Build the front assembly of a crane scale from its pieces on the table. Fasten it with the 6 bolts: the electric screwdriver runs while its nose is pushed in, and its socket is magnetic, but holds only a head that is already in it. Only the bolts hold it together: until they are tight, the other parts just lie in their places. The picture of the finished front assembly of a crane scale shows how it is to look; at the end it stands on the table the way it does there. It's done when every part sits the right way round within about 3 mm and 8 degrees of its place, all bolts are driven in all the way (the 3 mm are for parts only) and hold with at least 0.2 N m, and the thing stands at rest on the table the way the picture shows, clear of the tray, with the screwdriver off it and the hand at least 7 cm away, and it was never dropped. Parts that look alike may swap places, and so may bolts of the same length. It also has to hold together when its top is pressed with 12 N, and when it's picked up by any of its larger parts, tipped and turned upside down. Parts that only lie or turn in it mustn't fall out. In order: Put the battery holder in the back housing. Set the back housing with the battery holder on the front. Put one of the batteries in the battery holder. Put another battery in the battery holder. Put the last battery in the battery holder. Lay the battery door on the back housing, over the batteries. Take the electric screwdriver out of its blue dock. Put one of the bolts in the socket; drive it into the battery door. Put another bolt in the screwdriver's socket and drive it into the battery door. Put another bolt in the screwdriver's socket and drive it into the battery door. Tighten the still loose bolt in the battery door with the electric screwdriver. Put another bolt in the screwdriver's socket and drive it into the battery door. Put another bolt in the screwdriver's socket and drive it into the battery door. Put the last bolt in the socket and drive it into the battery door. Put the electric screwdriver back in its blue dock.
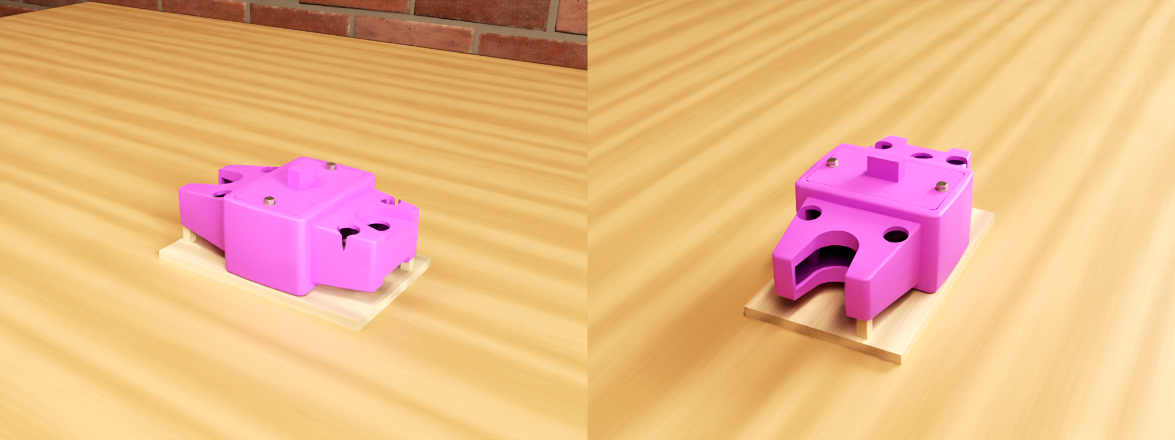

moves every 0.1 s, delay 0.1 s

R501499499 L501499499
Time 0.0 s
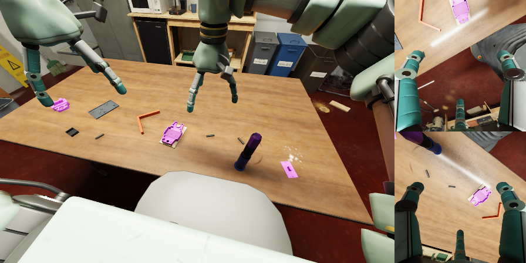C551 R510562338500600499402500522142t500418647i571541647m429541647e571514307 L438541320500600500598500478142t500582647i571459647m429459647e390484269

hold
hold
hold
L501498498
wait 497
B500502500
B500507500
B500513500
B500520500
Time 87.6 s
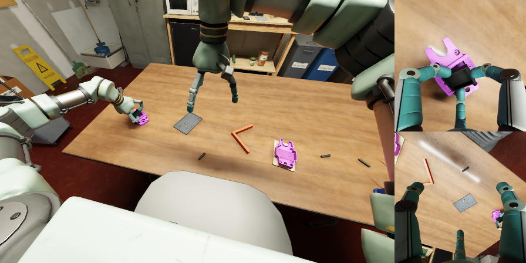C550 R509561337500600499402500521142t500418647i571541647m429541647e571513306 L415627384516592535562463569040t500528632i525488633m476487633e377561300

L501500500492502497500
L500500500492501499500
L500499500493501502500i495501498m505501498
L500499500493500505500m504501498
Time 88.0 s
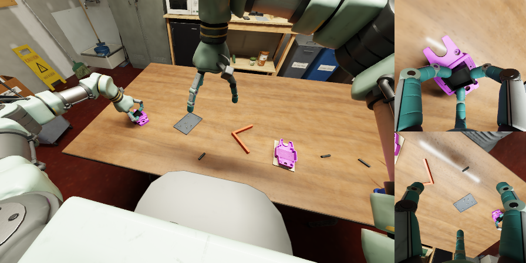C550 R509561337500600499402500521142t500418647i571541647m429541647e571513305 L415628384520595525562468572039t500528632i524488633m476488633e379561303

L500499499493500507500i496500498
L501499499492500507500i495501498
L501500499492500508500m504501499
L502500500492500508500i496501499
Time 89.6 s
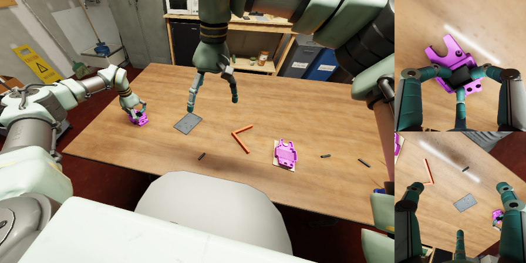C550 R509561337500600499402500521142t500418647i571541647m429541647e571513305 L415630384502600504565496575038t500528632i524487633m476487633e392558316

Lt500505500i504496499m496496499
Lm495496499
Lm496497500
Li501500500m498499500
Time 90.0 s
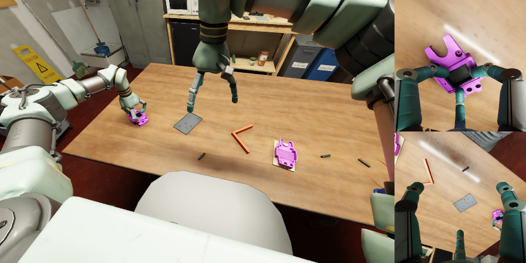C550 R509561337500600499402500521142t500418647i571541647m429541647e571513305 L415630384502600504565496575048t500532633i527484632m472484632e392558316

L501497499
L501495499
L501490500
L501481500
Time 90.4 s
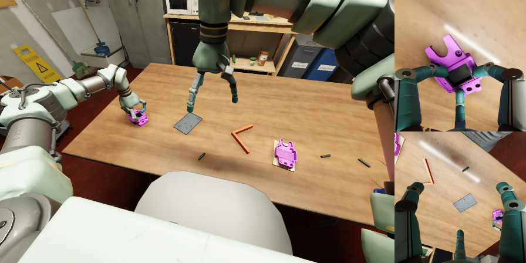C550 R509561337500600499402500521142t500418647i571541647m429541647e571513305 L415629384502600504565496576048t500532633i528484632m472483632e392558316

L501475499
L501476499
L501481498
hold
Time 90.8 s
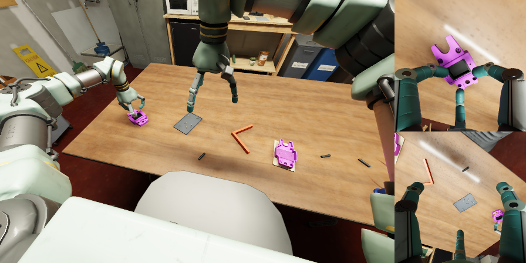C550 R509561337500600499402500521142t500418647i571541647m429541647e571513305 L415622385502600504565496575048t500532633i527484632m472483632e391554316

hold
L500498499
hold
hold
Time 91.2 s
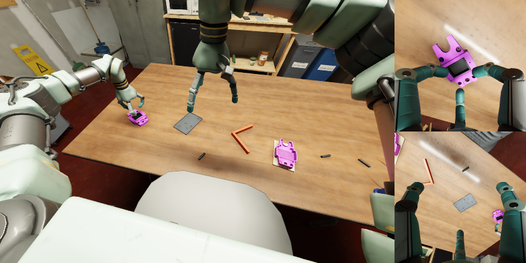C550 R509561337500600499402500521142t500418647i571541647m429541647e571513305 L415620385502600504565496576048t500532633i527484632m472483632e391553316

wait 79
L501494498
L501489497
L501481497
L500476497
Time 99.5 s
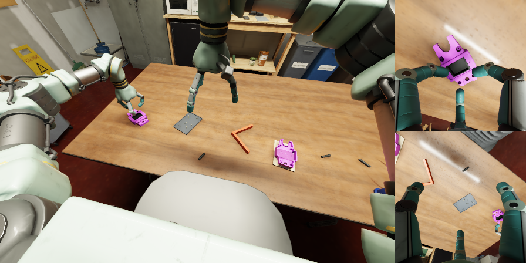C550 R509561337500600499402500521142t500418647i571541647m429541647e571513305 L415619384502600504565496575048t500532633i527484632m472483632e391552316

L500476498
L500480498
L501487498
L501492498
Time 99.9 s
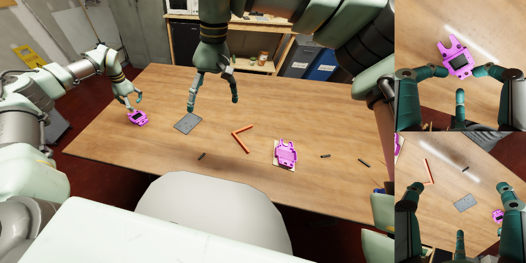C550 R509561337500600499402500521142t500418647i571541647m429541647e571513305 L414611384502600504566496575048t500532633i527484632m472483632e390548315

hold
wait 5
Li501500501m500500501
Lt500507506i506496507m494497507
Lt500522514i520488514m480489514
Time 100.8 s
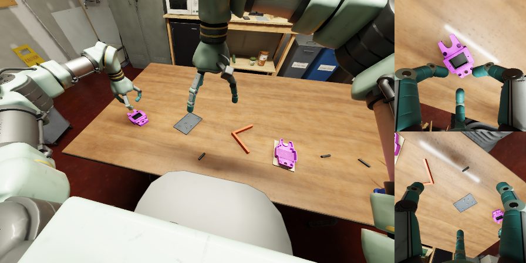C550 R509561337500600499402500521142t500418647i571541647m429541647e571513305 L415610384502600504565496576049t500532633i528484633m472483633e390548315

Lt500535514i532482514m469482514
Lt500542507i536480507m465480507
Li525486501m476486501
Li513492499m486492499
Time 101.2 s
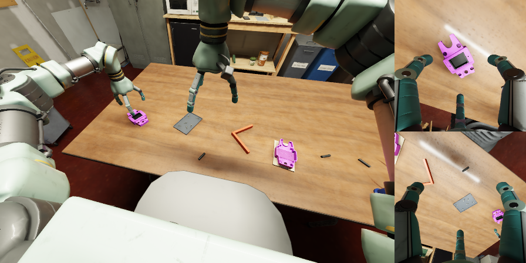C550 R509561337500600499402500521142t500418647i571541647m429541647e571513305 L415610384502600504565496576137t500577648i566462647m434462647e390548315

Li505497499
Lm498499500
hold
hold
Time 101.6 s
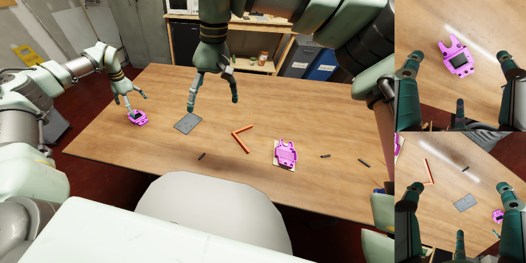C550 R509561337500600499402500521142t500418647i571541647m429541647e571513305 L415610384502600504565496576142t500582646i571459647m429459647e390548315

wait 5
L501498499500497500500
L501498500500492500500i499500500
L501498500500483500500
L501499500500474499500t500499500m501500500
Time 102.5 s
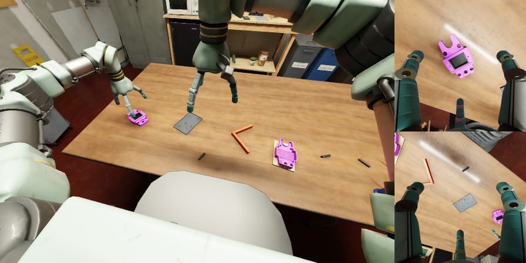C550 R509561337500600499402500521142t500418647i571541647m429541647e571513305 L415610384502600504562496578142t500582646i571459647m429459647e390548315

L501499499499467499500m501501500
L501499499499464499500t500499500i500501500
L502499500499462499500
L502499500499461500500t500499500i499501500
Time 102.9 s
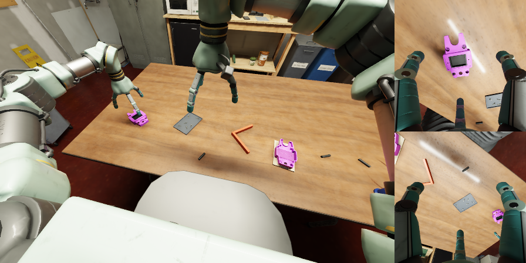C550 R509561337500600499402500521142t500418647i571541647m429541647e571513305 L415610385502600503529496596142t500581646i570459647m430460647e391549316

L502499500499461500500m501500500
L502498500499461500500t500499500m500500499
L502498499500462499500m501500500
L502498499500462499500t500499500
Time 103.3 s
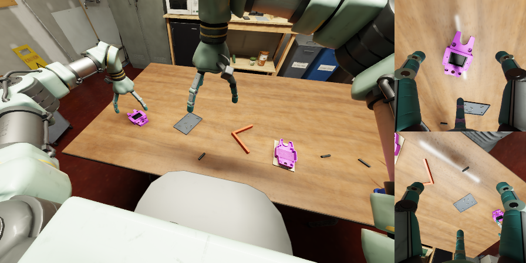C550 R509561337500600499402500521142t500418647i571541647m429541647e571513305 L415610385501600503479498598142t500580646i569460647m431460647e392550317

L502499498499461499500i499500500
L502499499499461500500
L502499499499461500500m501501500
L502499499500461500500t500499500m500501500
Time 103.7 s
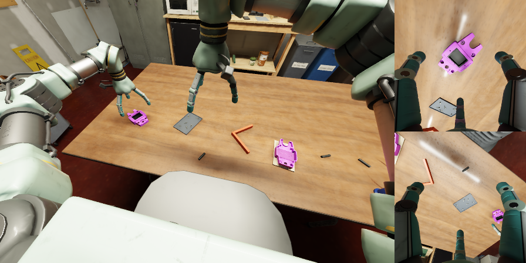C550 R509561337500600499402500521142t500418647i571541647m429541647e571513305 L415610385500600502435499576142t500579647i568461647m431460647e392552317

L501499499500461500500t500497501i497502501m503502501
L501499500499461500500t500493502i492505503m507504503
L501498500499461500500t500490503i487508504m513507504
L502498500500462500500t500491502i488507503
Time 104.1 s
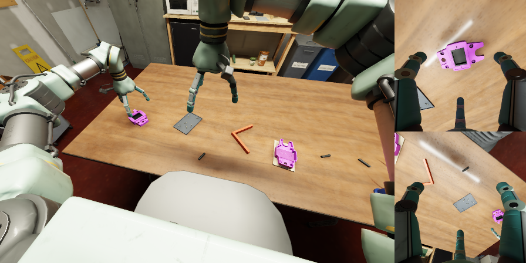C550 R509561337500600499402500521142t500418647i571541647m429541647e571513305 L415610386500600501406499535136t500576647i566462648m434462648e393553317

L502499499500462500500m509505502
L502499500500462500500t500507497i509495496m491495496
L502498500500461500500t500509497m490494496
L502498500499461500500m491495496
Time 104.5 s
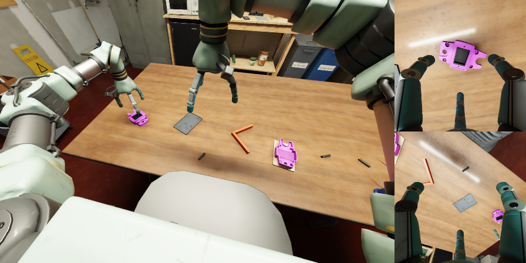C550 R509561337500600499402500521142t500418647i571541647m429541647e571513305 L416611386499600501401499486116t500568649i556468650m444467651e394555318

L502499499499462500500m496498498
L501501500500464500500
L502505499500469500500
L502510499500477500500
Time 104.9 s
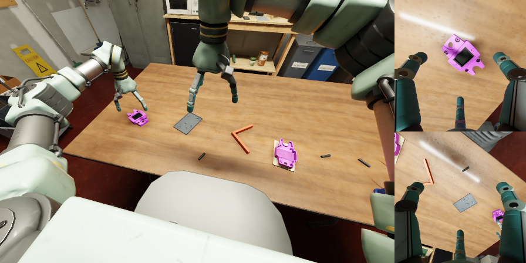C550 R509561337500600499402500521142t500418647i571541647m429541647e571513305 L416611387499600500420499441136t500576646i566462646m434462647e395556319

L502513498500486500500
L501512499
L501508498
L501503498
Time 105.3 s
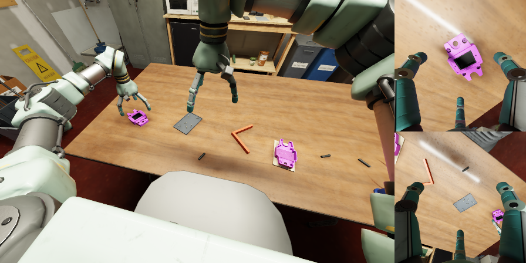C550 R509561337500600499402500521142t500418647i571541647m429541647e571513305 L416616387500600499435499424136t500576646i566462646m434462647e396560319

L501500498
hold
hold
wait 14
L501502499
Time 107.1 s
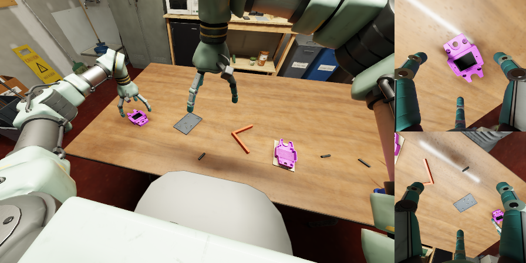C550 R509561337500600499402500521142t500418647i571541647m429541647e571513305 L416617387500600500435499424136t500576646i566462646m434462647e396561319

L501508499
L501516499
L500522499
L500523499
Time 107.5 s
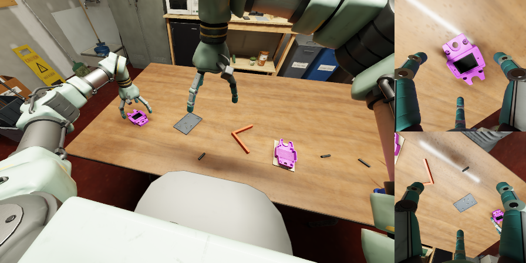C550 R509561337500600499402500521142t500418647i571541647m429541647e571513305 L416621387500600500435499424136t500576646i566462646m434462647e396562319

L499521498
L500517498
L500513498
L501509499
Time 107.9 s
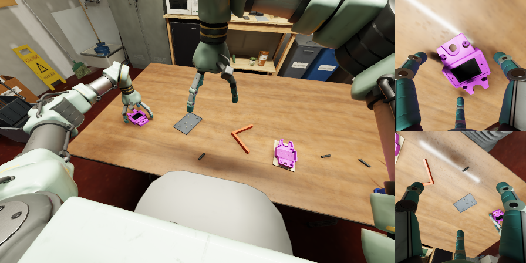C550 R509561337500600499402500521142t500418647i571541647m429541647e571513305 L416629387500600499435499424136t500576646i566462646m434462647e397567318

L501505499
L501502499
L501500499
hold
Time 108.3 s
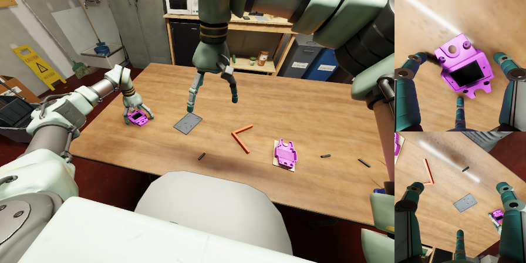C550 R509561337500600499402500521142t500418647i571541647m429541647e571513305 L416632387500600500435499424136t500576646i566462646m434462647e398569318

hold
Lt500497500i498501500m502501500
Lt500489500i491505500m509505500
Lt500487500i489506500m510506500
Lt500490500i489506500m510506500
Lt500494500i489506500m510506500
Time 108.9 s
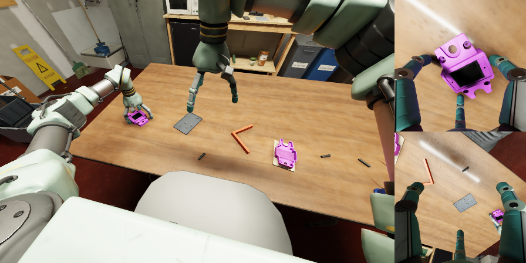C550 R509561337500600499402500521142t500418647i571541647m429541647e571513305 L416632387500600500435499424116t500565646i557467646m443467647e398569318

Lt500500501i489506500m510506500
Lt500509500i489506500m510506500
Li489506500m510506500
Li489506500m510506500
